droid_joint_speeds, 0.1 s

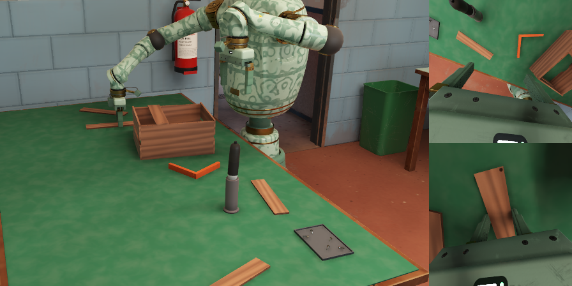R joints 64 46 -82 71 96 -81 70, 512 -346 13, 0 0 -100, 33 94 0, 46. L joints 102 67 -81 103 141 -129 83, 451 373 337, 0 0 -100, 0 -100 0, 110. Torso joints 343. Base. Camera 1393 1532 741, -56 -74 -37, -81 59 2

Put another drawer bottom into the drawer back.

[0.00, 0.00, 0.00, 0.00, 0.00, 0.00, 0.00, 0.63, 0.02, -0.03, -0.01, 0.00, 0.03, -0.02, 0.04, 0.36, 0.000, 0.000, 0.000, 0.00]
